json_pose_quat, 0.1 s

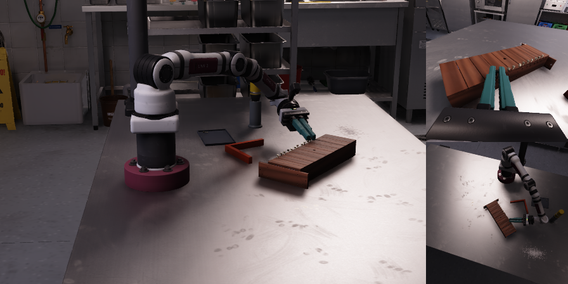R 434 157 62, 22 -95 -24, -97 -23 0, 6. Camera 49 -1636 621, 6 95 -30, 100 -6 -1
{"arm": {"position": [0.434, 0.157, 0.062], "rotation": [0.384, 0.615, -0.490, 0.484], "gripper": 0.006}}

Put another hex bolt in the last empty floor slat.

{"arm": {"position": [0.434, 0.158, 0.059], "gripper": 0.021}}
